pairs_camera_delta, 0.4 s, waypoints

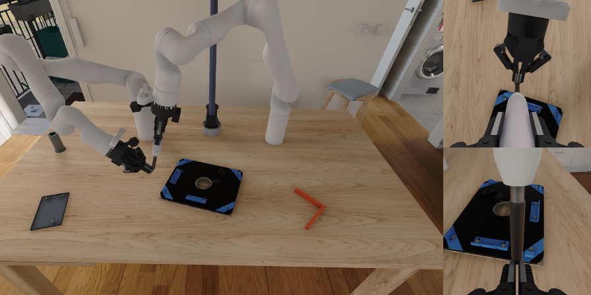R -286 78 930, 75 55 36, -9 64 -76, 2. L -212 -39 821, -29 71 64, -5 -68 74, 30. Camera 783, 4 -77 -64

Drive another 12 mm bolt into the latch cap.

R: position x=+0 y=+0 z=+0 rotation rx=+0.0 ry=+0.2 rz=-0.3 grip=+14 | L: position x=+0 y=+0 z=+0 rotation rx=+0.0 ry=+0.1 rz=+0.0 grip=-29
